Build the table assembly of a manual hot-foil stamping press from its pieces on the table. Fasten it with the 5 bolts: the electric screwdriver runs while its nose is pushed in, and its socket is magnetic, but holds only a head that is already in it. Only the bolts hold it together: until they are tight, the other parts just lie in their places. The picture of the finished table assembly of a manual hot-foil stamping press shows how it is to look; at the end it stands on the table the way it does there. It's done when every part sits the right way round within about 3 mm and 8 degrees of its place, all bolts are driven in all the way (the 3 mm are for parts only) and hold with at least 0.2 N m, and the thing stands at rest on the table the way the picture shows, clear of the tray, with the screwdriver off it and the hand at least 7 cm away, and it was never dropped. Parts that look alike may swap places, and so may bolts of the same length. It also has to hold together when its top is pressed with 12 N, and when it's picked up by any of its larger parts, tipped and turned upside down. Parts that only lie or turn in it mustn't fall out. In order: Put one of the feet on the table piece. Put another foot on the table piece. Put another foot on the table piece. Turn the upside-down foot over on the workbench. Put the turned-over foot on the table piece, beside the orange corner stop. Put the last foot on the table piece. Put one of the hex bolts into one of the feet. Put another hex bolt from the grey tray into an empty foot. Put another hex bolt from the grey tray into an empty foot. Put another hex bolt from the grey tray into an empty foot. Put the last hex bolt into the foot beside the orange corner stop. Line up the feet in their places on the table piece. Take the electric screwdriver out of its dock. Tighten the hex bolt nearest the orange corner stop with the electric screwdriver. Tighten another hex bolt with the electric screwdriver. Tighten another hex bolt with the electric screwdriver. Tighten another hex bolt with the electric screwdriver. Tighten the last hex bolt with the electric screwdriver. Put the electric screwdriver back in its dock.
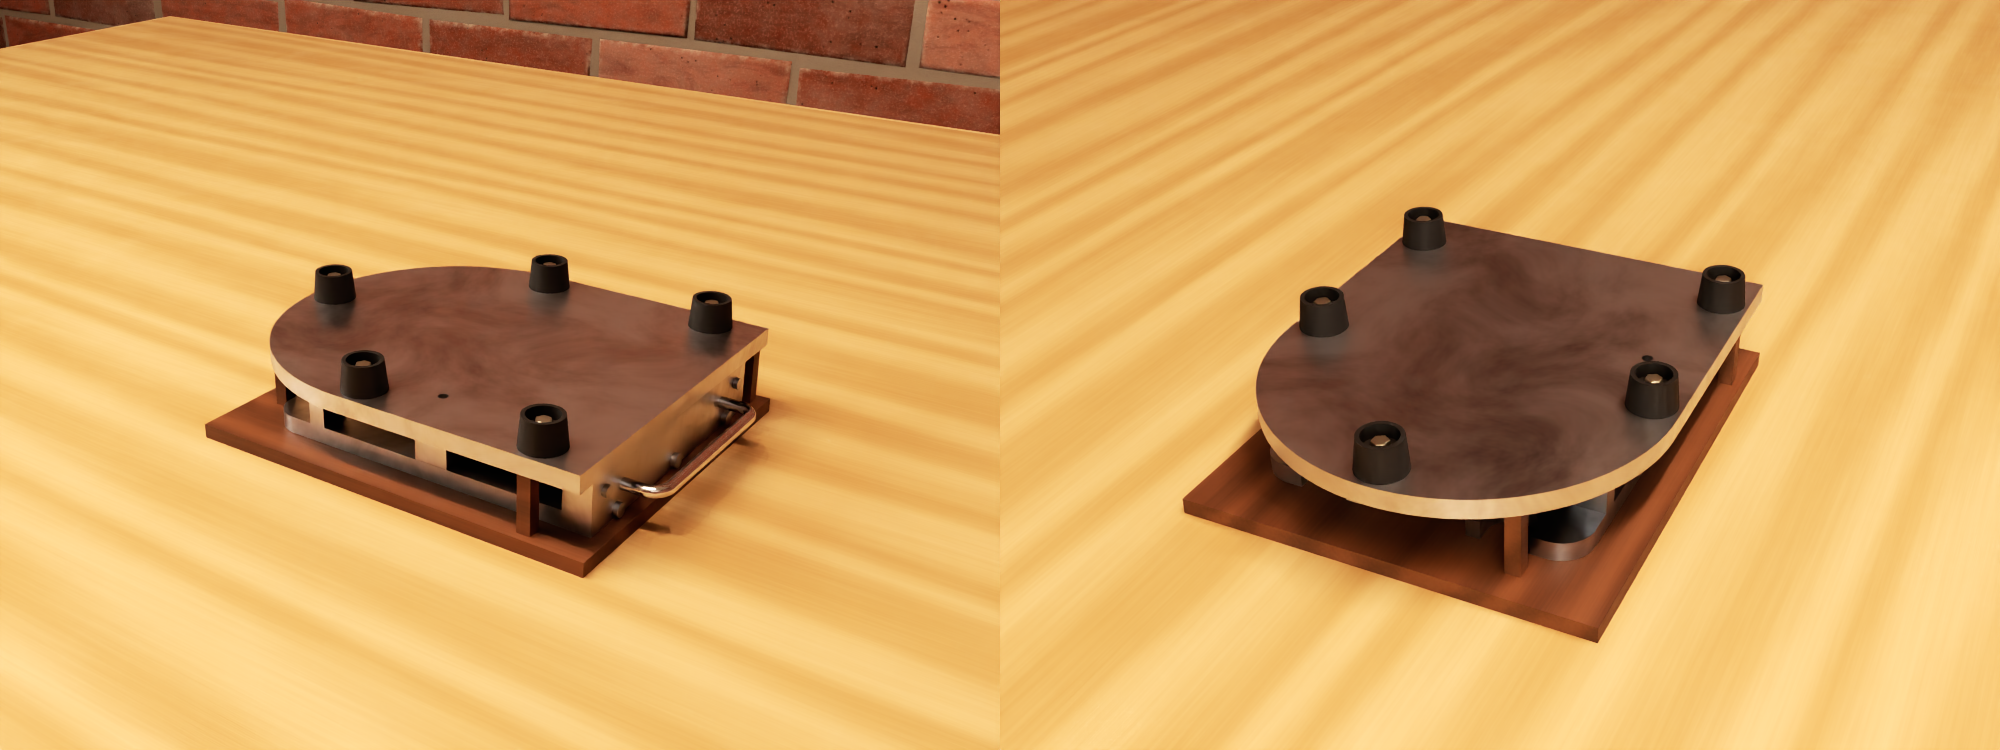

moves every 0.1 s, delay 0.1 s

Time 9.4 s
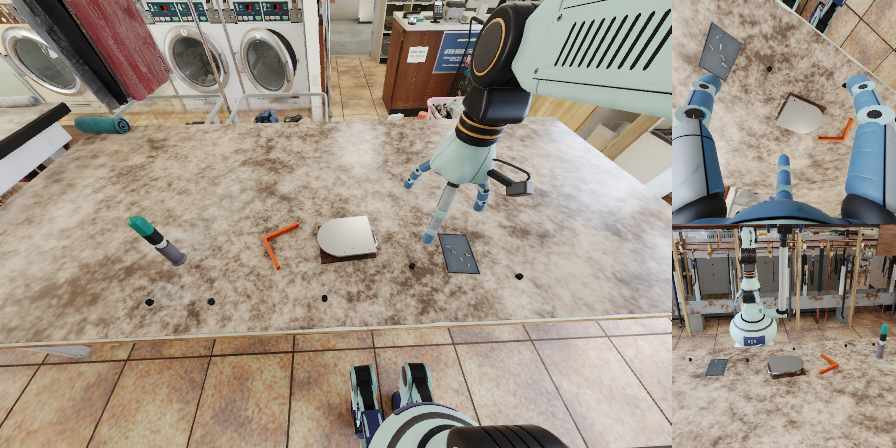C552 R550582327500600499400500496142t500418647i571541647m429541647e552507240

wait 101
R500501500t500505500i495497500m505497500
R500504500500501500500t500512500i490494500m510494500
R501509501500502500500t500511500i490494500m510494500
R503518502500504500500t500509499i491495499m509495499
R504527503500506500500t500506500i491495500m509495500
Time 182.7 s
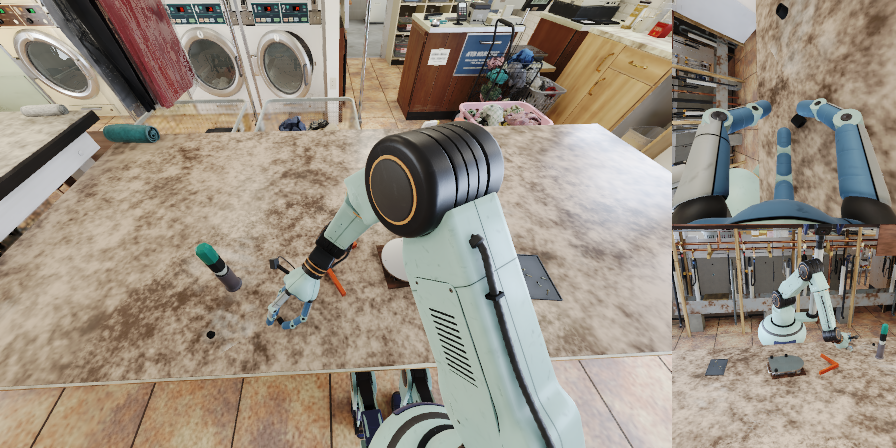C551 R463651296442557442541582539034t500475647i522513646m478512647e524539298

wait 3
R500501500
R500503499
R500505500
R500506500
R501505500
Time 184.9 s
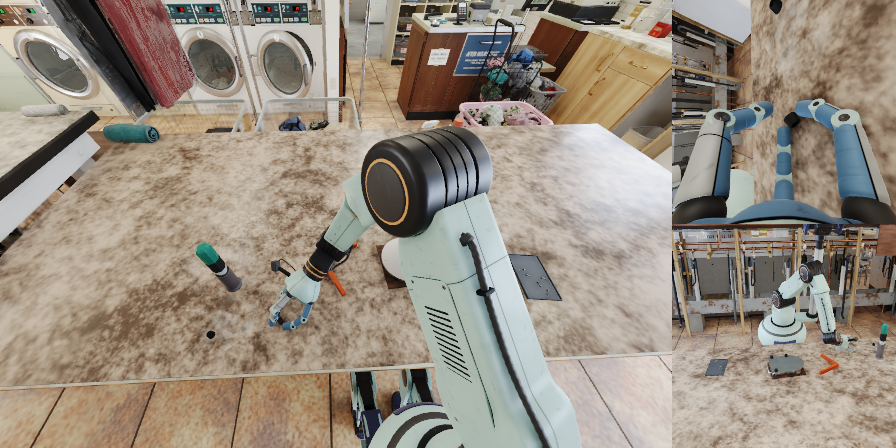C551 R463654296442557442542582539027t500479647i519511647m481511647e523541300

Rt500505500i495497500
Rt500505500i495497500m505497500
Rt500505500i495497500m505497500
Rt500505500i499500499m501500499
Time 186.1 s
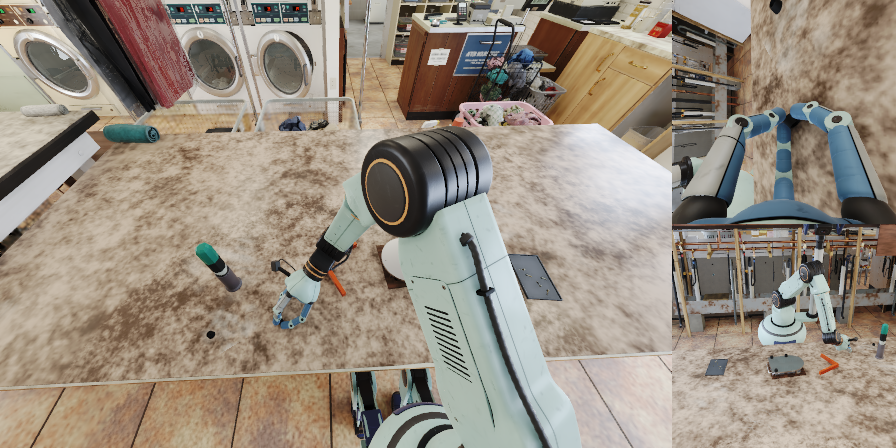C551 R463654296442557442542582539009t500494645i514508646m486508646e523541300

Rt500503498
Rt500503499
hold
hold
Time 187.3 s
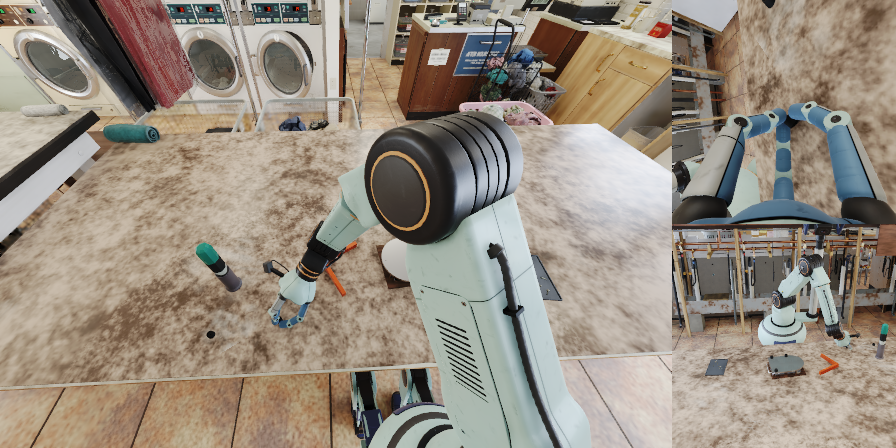C551 R463652295452573452553568550008t500494645i514507646m486507646e523531290

R498499498513500487500
R498499498513500488500
R498500498512500488500m508496496
R498500499512500487500
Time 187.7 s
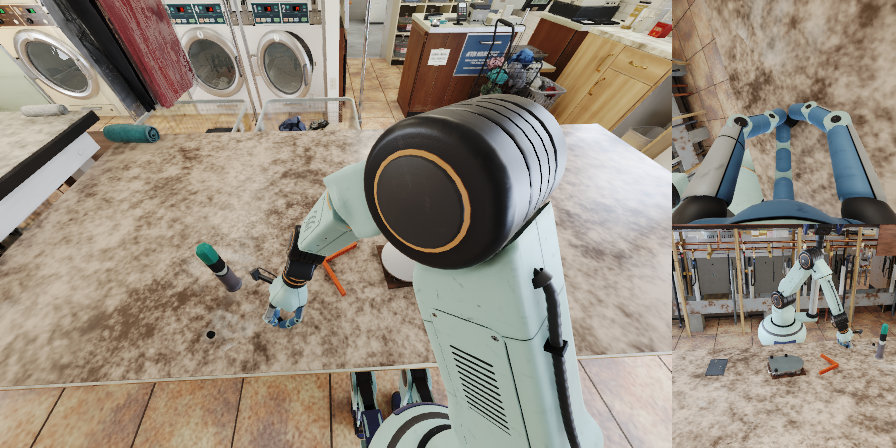C551 R462652295466588467564547561008t500494645i514507646m486507646e521526282

R498500498512500487500
R497500498512500488500t500502499
R497500498512500488500t500503498i493497497m507498497
R498500498513500487500t500502499
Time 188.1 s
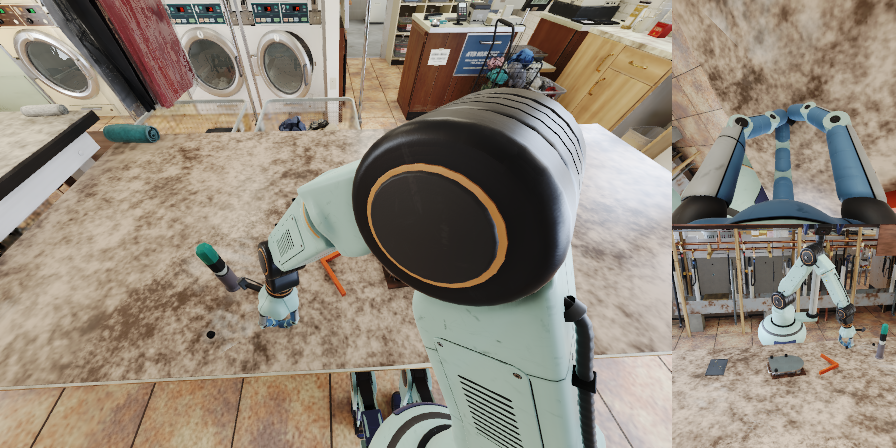C551 R462653295484597483570524568005t500496644i513506645m488505645e518524276

R498501498513500487500
R498502498512500487500
R499501498512500487500
R498501499513500487500
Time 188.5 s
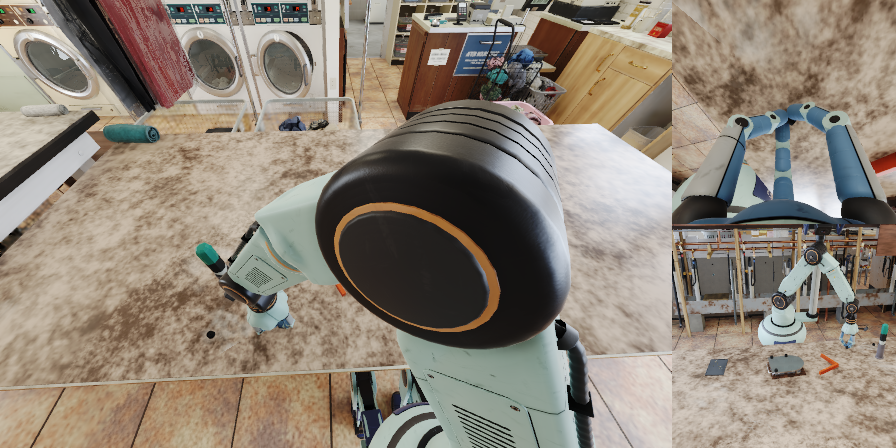C551 R461653294503600501572497570004t500496644i513506645m488505645e511525272

R498502499511501489500
R499501500507501494500
hold
hold
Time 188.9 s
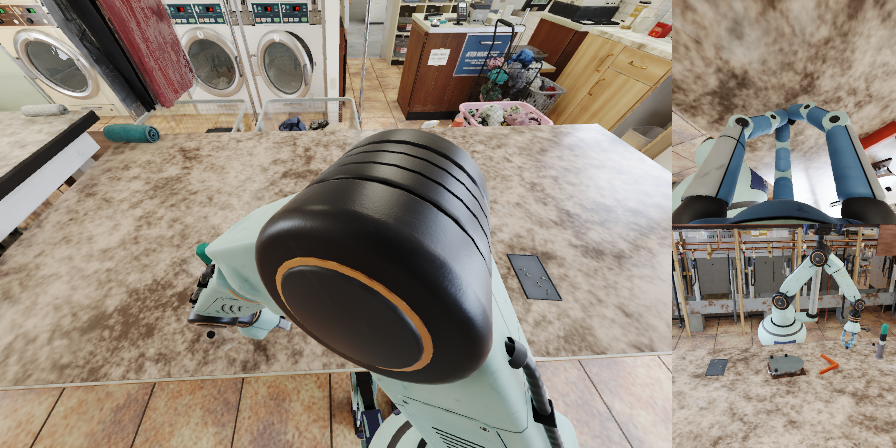C551 R461653295515598514571479568004t500497644i513505645m488505645e507526270

hold
hold
R500501500
R500502500
R500503500
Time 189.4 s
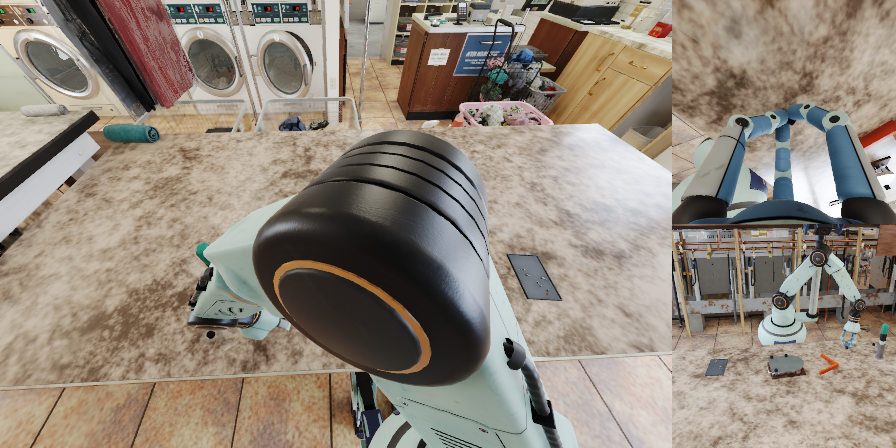C551 R461654294515598514571479568004t500497644i513505645m488505645e506527270

hold
R500500500
hold
hold
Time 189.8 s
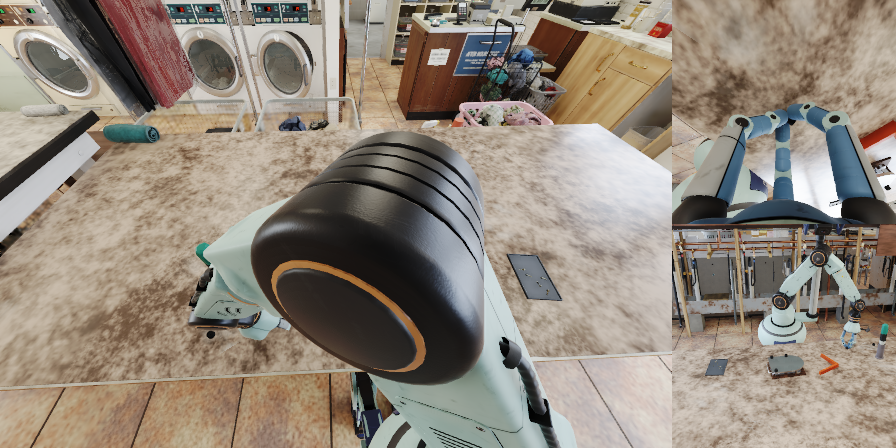C551 R461654294515598514571479568004t500497644i513505645m488505645e506527270

hold
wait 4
R500501499
hold
R500500500
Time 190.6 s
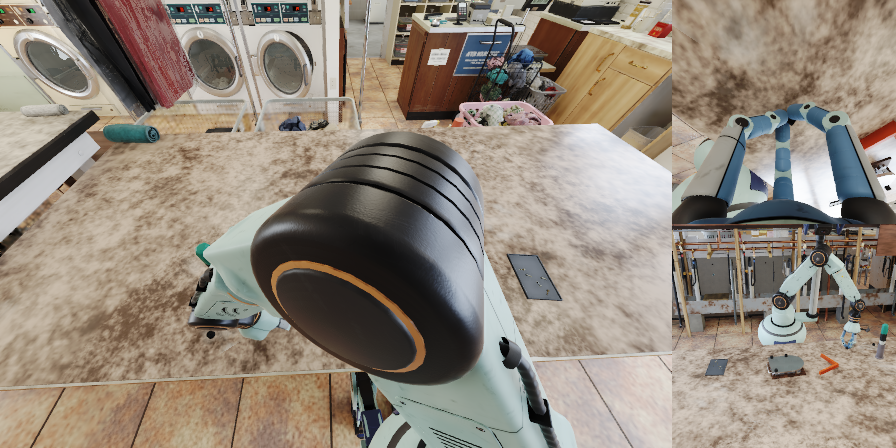C551 R461654294515598514571479568004t500496644i513505645m488505645e506527270

hold
hold
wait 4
Rt500500499i494499497m506499497
Rt500493501i499502499m500502499
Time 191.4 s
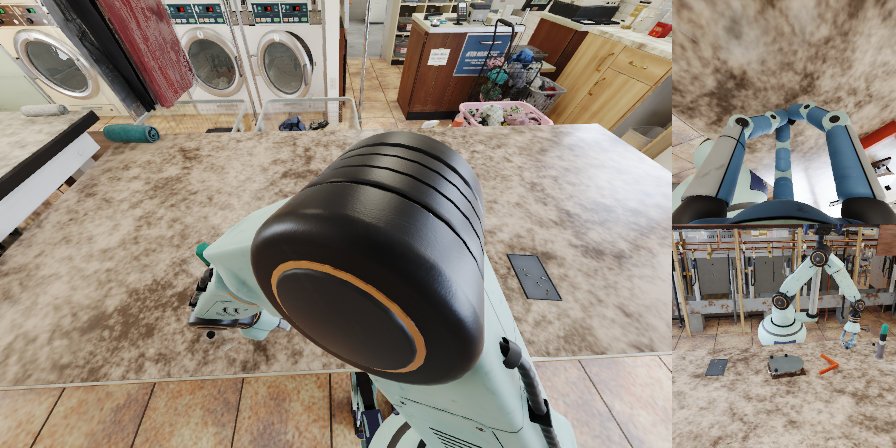C551 R461654294515598514571479568005t500496644i513505645m488505645e506527270

Rt500483503i506506501m493506501
Rt500479503i510507502m490507502
Rm491506502
Ri506503501
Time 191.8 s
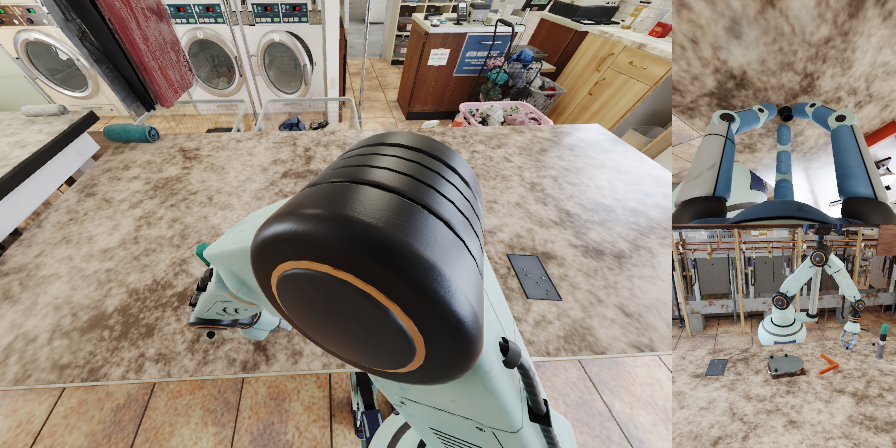C551 R461654294515598514571479568031t500476647i520512647m480511646e506527270

hold
hold
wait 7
R499497499
R499493499
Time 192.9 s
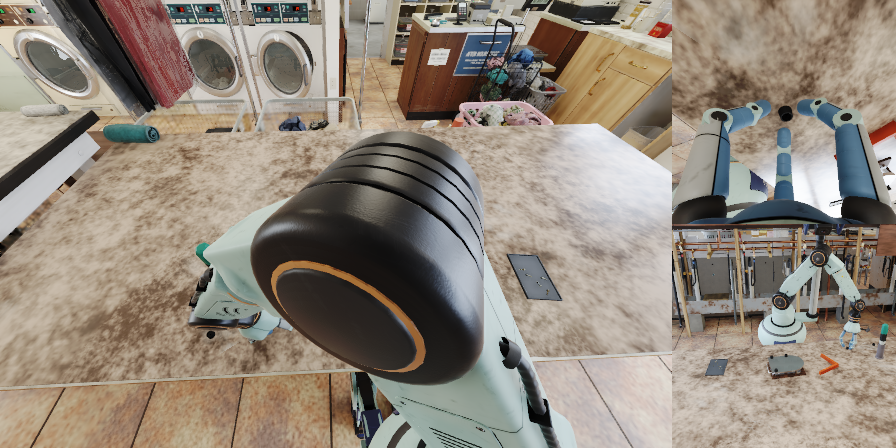C551 R461654294515598514571479568036t500474647i523513647m478513647e506526270

R501490501498500501500
R502489502497500503500
R503491503495500505500
R504495504494500507500
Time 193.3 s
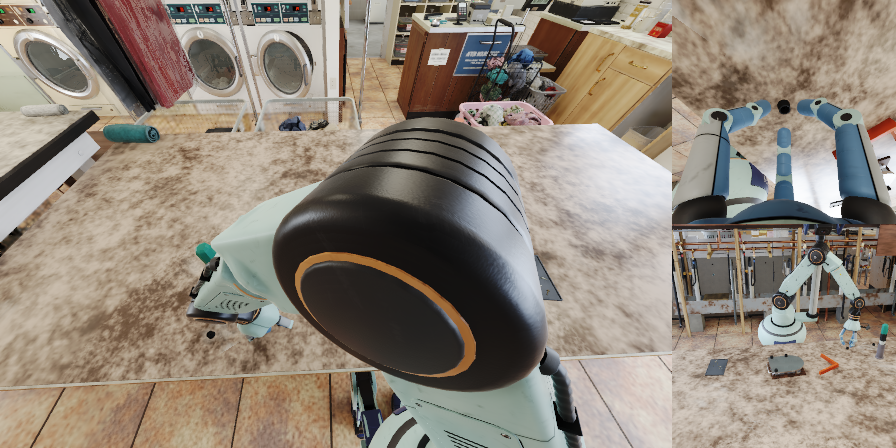C551 R462649295511599510571485569036t500474647i523513647m478513647e511524270

R504498504493500507500
R503498503494500506500
R502499502496500504500
R501499502497500503500
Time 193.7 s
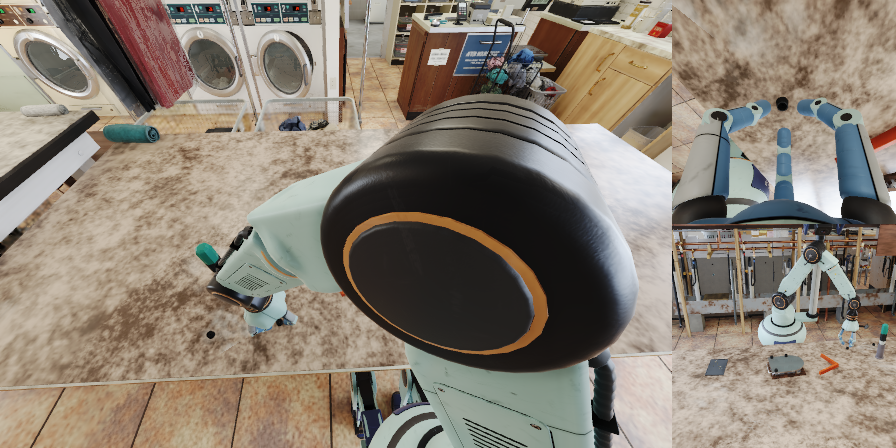C551 R463649296502600501572497569036t500474647i523513647m478513647e515522272

R501499501498500502500
R501500501499500501500
hold
hold
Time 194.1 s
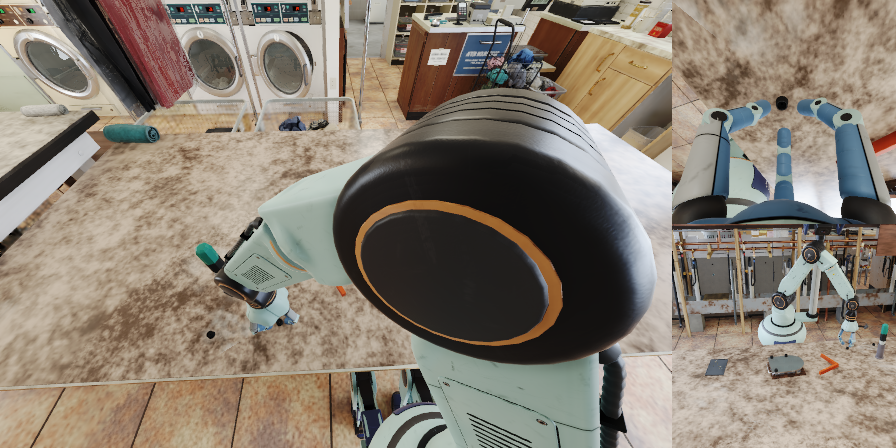C551 R463649296500600499572500569036t500474647i523513647m478513647e516522272

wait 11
Rt500499500m499500500
Rt500490503i508505503m492505503
Rt500472505i524514505m476514505
Rt500459503i539523502m461523502
Rt500457497i539523497m460523497
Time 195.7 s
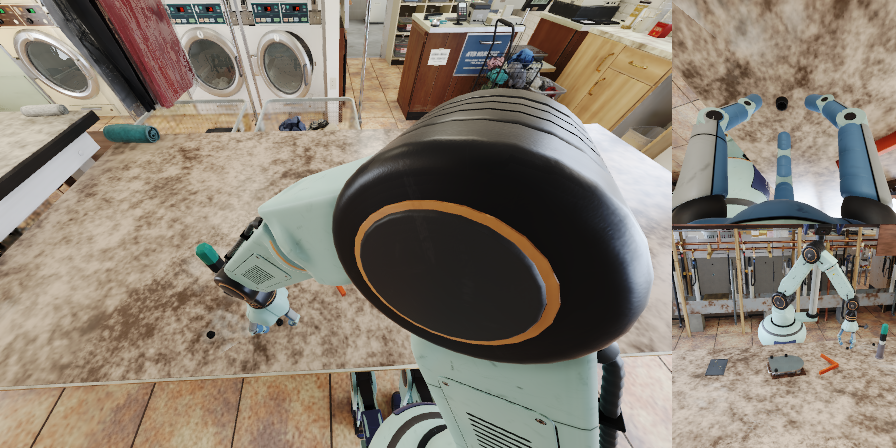C551 R463649296500600499572500569086t500448652i544525652m456525652e516522272

Ri527516494
Rt500484495
hold
Rm498501499
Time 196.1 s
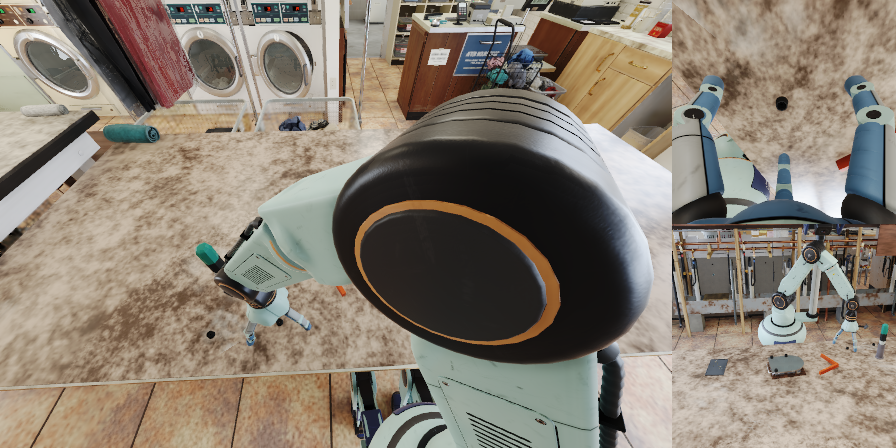C551 R463649296500600499572500569142t500418647i570541647m430541647e516522272

Rt500499500
Rt500510500i491495500m508495499
Rt500514500i489494500m510494499
Rt500512500i490494500m509495499
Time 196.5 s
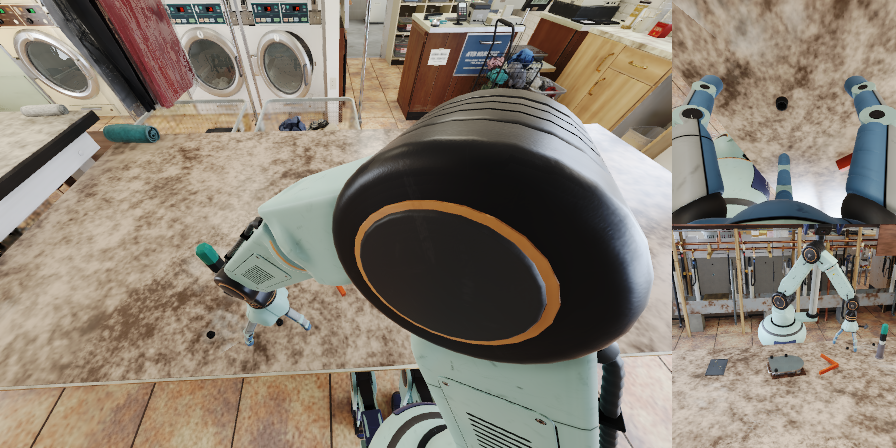C551 R463649296500600499572500569131t500426647i563537647m437537647e516522272

Rt500508500i491494500m509495500
Rt500506500i490494500m511494500
Rt500505500i490494500m511494500
Rt500506500i490494500m510494500
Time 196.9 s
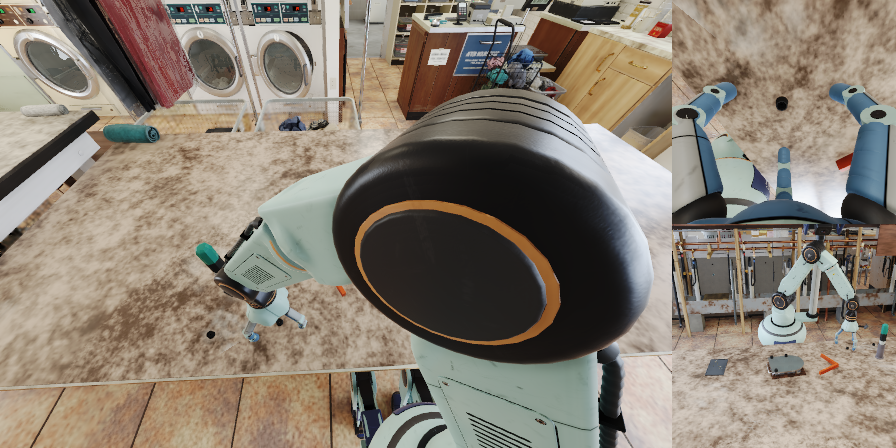C551 R463649296500600499572500569106t500436647i552530647m448530647e516522272

Rt500507500i490494500m510494500
Rt500508500i490494500m510494500
Rt500508500i490494497m510494497
Rt500508500i490494493m510494493
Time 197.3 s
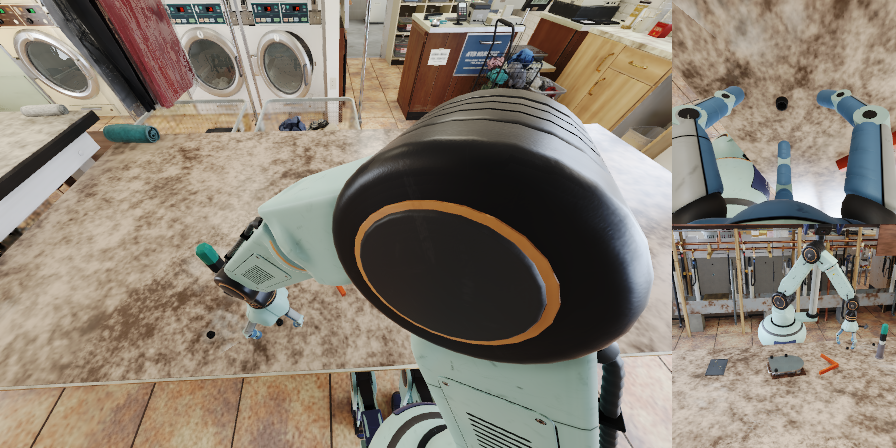C551 R463649296500600499572500569082t500445647i540523646m460523646e516522272

Rt500509500i490494489m511494488
Rt500509499i489494489m511494489
Rt500512494i490495493m510494493
Rt500512489i491495496m508495497
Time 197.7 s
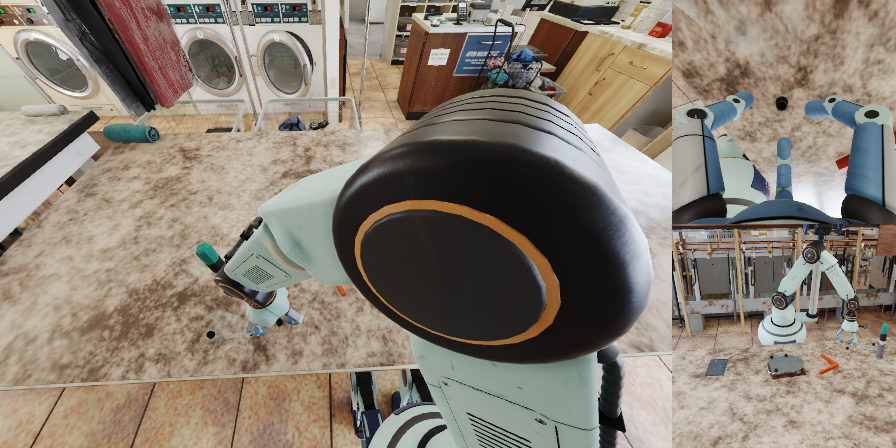C551 R463649296500600499572500569053t500457645i526515634m474515634e516522272

Rt500512488i498499499m504498499
Rt500511491i497498499m503498499
Rt500508496
Rt500506499
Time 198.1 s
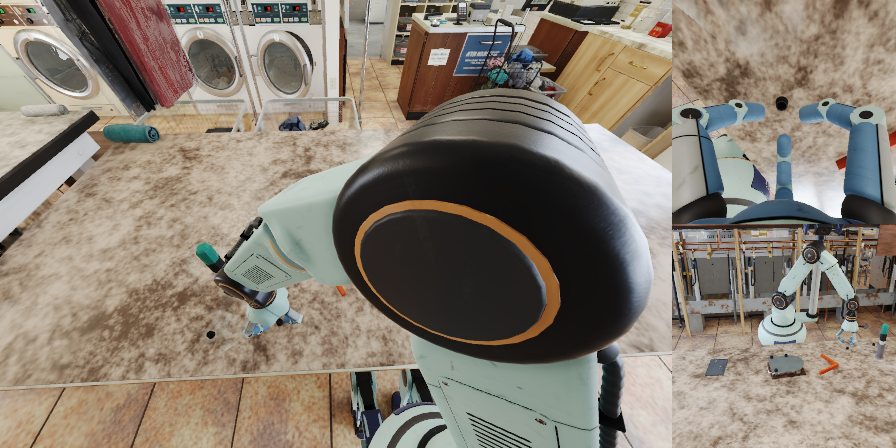C551 R463649296500600499572500569036t500472633i522513633m479512632e516522272

Rt500496503i498499499m502499499
Rt500497502i495497498m506497498
Rt500503499i500500501m500500501
Ri501501501m499501501
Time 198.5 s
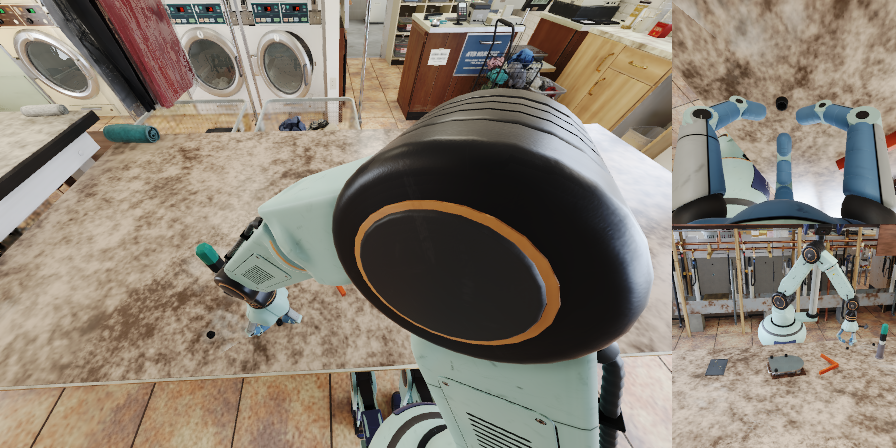C551 R463649296500600499572500569032t500471635i519511632m482511631e516522272

Ri502501501
hold
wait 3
R500502499
R499506499
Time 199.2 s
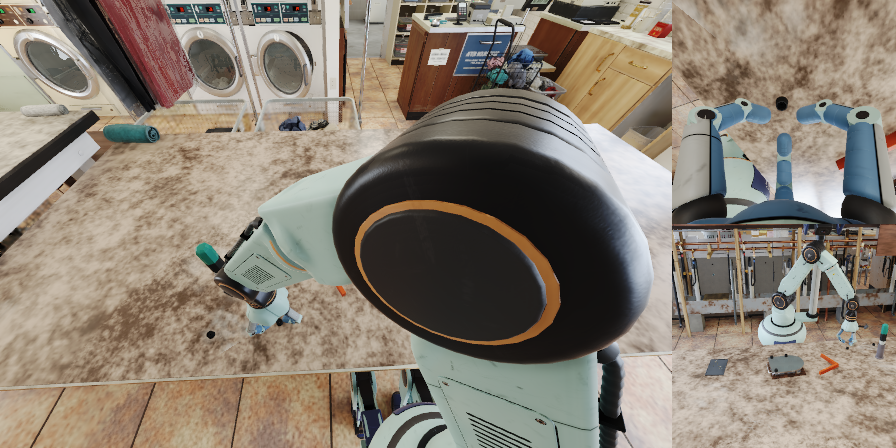C551 R463649296500600499572500569032t500476633i521512633m480512633e516522272

R499511498
R499515497
R499515498
R499512500
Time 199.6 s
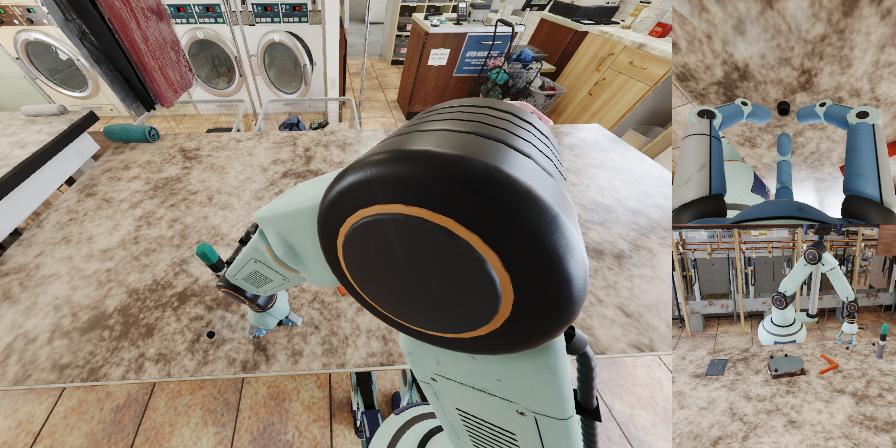C551 R463654295501600499572500569032t500476633i521512633m480512633e513525274

R500508500
R500504500
hold
hold
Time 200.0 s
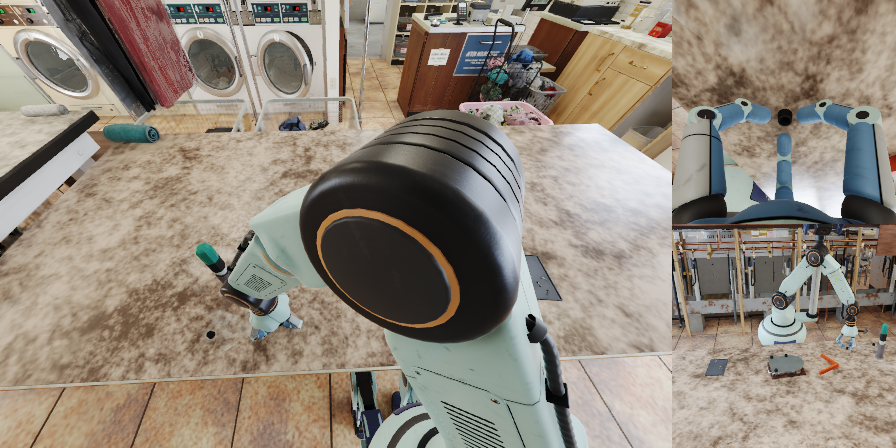C551 R462657295500600499572500569032t500476633i521512633m480512633e512526275

R500500500
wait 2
R500501500
R500502500
R500504501
R500505500
R500505500
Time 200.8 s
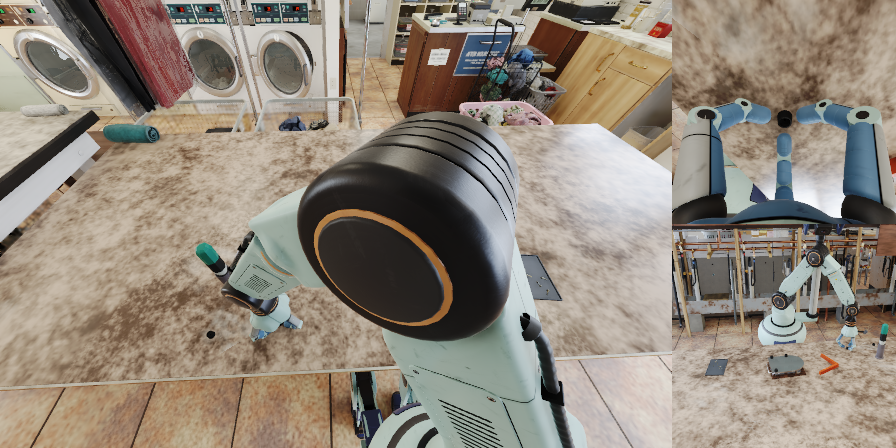C551 R462658295500600499572500569032t500476633i521512633m480512633e511526275

hold
R500502500
R500502500
R500502500
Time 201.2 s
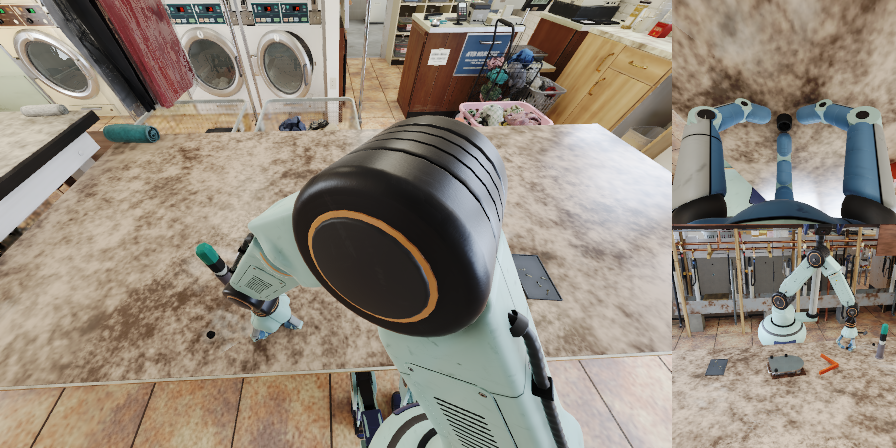C551 R463659295500600499572500569032t500476633i521512633m480512633e510527276

R500502500
R500500500
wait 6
Rt500505500i496498500m504497500
hold
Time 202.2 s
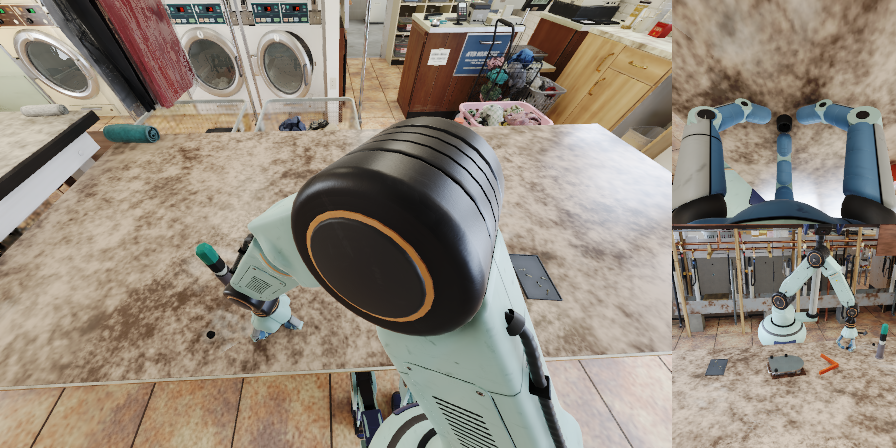C551 R462659295500600499572500569030t500477633i520512632m480512633e510527276

Rt500505500i496498500m504497500
Rt500504500i496498500m504497500
Rt500503500i496498500m504498500
Rt500503500i496498500m504498500
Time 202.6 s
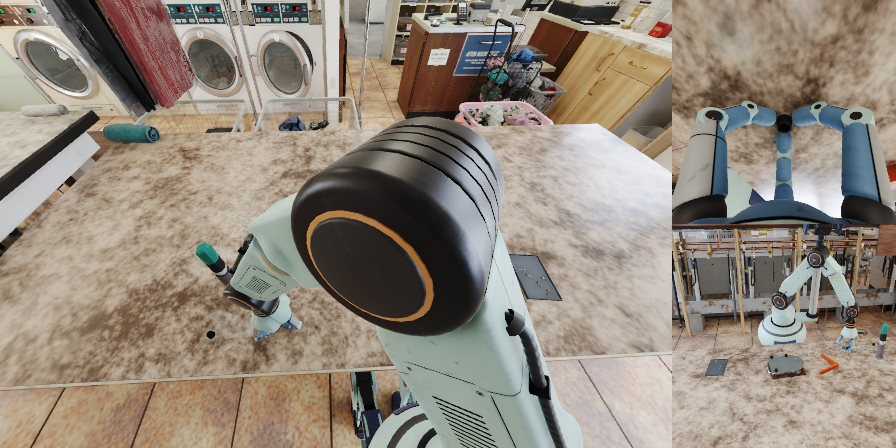C551 R462659295500600499572500569018t500483633i515509632m485508633e510527276

Rt500504500i496497500m505498500
Rt500504500i496497500m504498500
Rt500499500i499500500m501500500
Rt500501498i497498497m503498497
Rt500502498i496498497m504498497
hold
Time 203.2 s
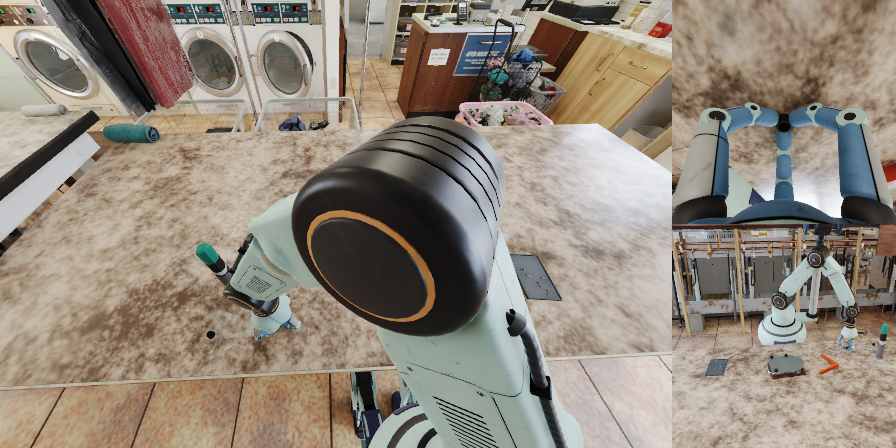C551 R462659295500600499572500569013t500484632i513507632m488507633e510527276

hold
hold
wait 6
R500497500
R500493500
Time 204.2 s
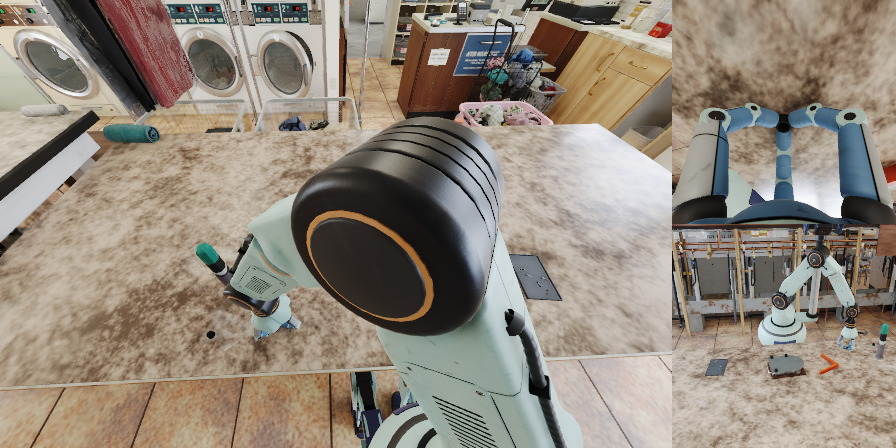C551 R462659295500600499572500569013t500485632i513507632m488507632e510527275

R503485502
R508476505
R515470508500501500500m503498498
R520469510499503500500
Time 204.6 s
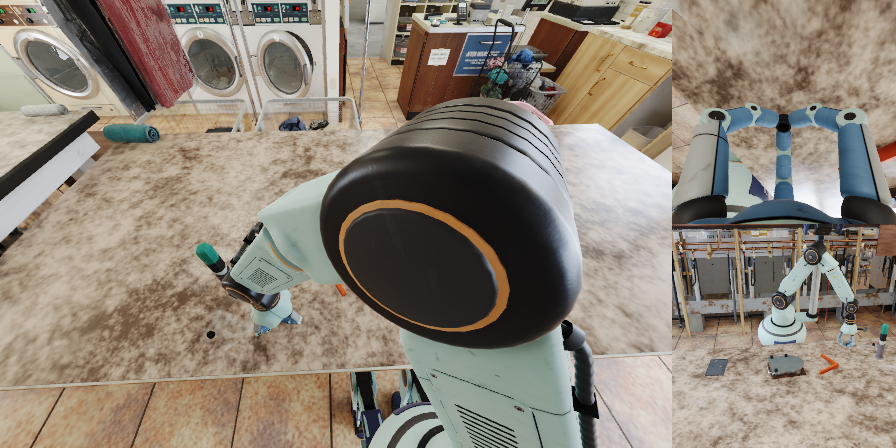C551 R466650297500600500572500569013t500485632i513507632m488507632e518522273

R526475514499507500500
R532486518500512500500
R537495521500516499500
R539498523500518499500
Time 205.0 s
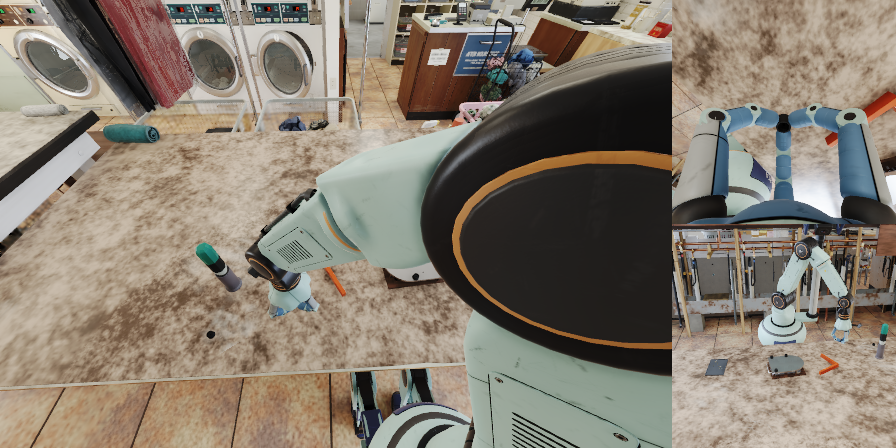C551 R479642305499600499583501556013t500485632i512507632m488506632e529517271

R540499523500518499500
R542499524500518499500
R543499524500518499500
R542500523501519499500
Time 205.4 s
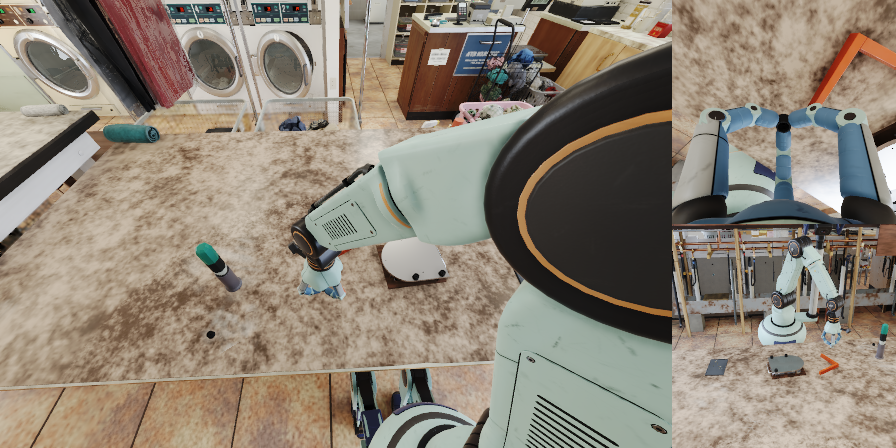C551 R497642315500600498595501531013t500485632i512507632m488506632e536515272

R540500522501518499500
R540499522500518499500
R540499523500518499500i497498498
R540500524501518500500
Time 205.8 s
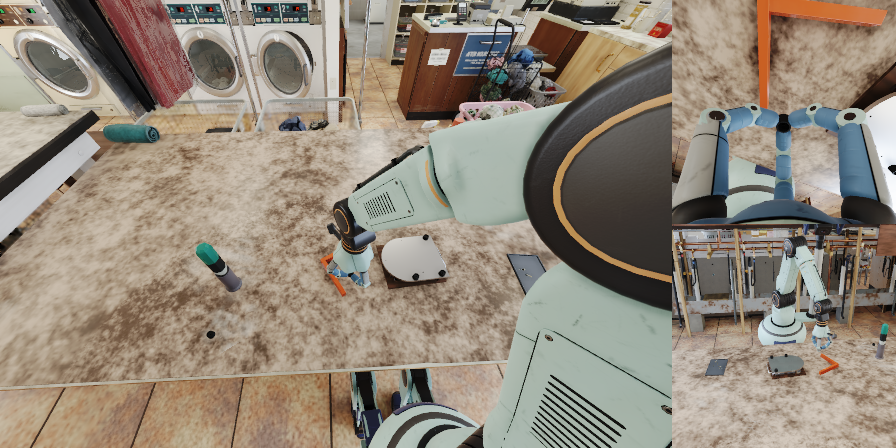C551 R515642324499600498600501504013t500485632i512507632m488506632e542515273

R540500523501518499500
R538500520500517499500
R533500517500514499500
R526500514501511499500
